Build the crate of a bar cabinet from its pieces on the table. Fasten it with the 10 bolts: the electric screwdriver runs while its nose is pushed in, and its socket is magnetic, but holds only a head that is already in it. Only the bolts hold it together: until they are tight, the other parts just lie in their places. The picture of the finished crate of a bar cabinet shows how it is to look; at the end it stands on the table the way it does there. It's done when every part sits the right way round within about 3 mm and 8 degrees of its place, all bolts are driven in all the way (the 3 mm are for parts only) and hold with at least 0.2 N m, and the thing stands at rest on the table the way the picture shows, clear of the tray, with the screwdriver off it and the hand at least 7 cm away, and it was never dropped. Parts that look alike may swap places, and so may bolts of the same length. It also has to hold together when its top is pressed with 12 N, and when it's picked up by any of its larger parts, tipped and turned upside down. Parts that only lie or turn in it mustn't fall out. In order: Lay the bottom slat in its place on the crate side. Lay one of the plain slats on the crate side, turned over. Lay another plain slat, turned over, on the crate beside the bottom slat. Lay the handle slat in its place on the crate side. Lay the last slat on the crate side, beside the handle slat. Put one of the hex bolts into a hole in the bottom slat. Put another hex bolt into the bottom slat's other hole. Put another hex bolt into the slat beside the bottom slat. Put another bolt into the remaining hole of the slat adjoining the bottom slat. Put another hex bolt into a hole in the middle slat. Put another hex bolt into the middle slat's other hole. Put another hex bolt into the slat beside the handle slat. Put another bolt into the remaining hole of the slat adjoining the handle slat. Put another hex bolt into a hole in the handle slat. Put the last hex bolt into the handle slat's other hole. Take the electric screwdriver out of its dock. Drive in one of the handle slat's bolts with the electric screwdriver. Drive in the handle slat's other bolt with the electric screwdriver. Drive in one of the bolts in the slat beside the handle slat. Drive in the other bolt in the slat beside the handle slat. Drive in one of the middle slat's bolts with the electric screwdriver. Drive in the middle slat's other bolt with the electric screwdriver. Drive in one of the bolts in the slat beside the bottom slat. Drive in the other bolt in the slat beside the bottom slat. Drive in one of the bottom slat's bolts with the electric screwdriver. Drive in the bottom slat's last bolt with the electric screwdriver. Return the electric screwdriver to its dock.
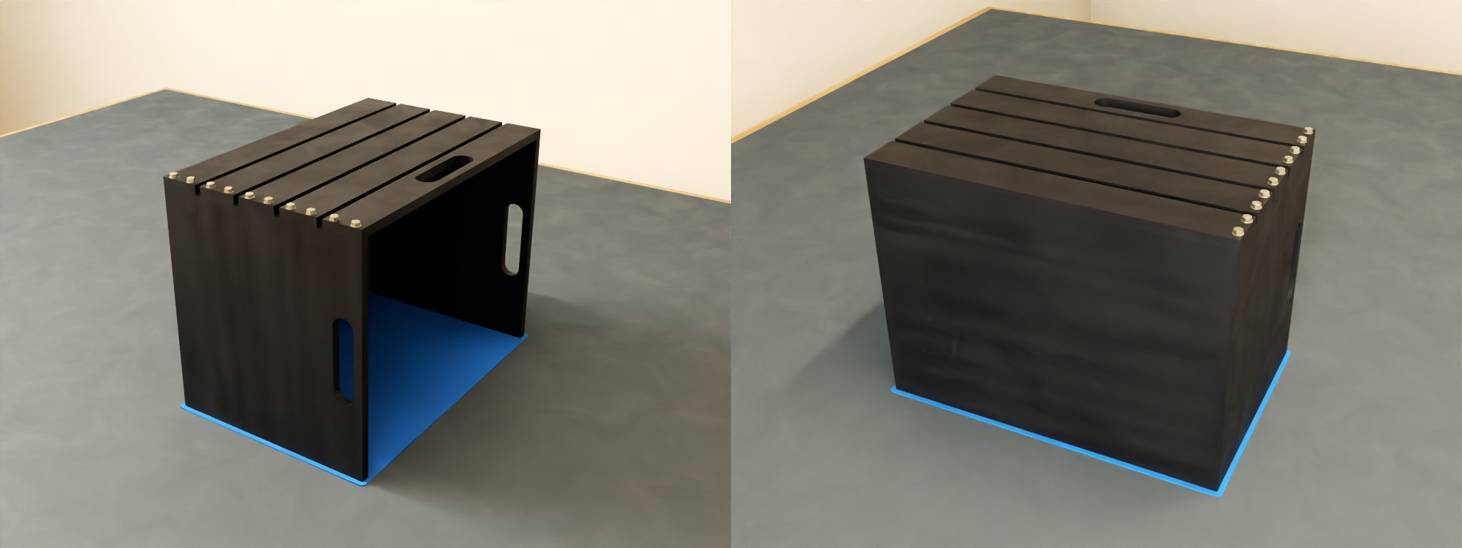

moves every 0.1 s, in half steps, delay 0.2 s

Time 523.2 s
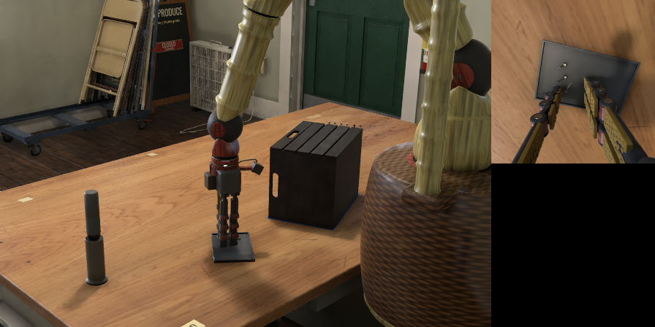C520 R490685638500600500536500407035e531520623

hold
hold
hold
R505496495
R507496487
R509496479
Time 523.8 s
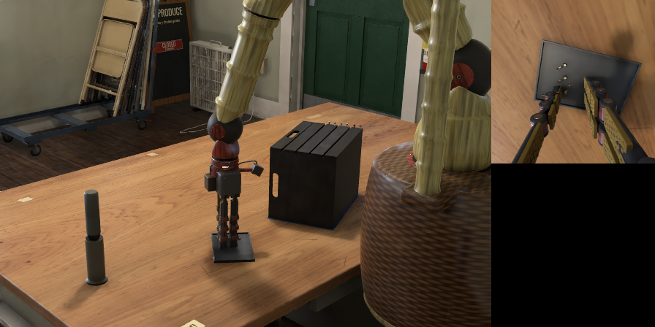C520 R490685638499600500536500407035e531520623

R511496478
R513496480
R512494482
R507494487
R504496493
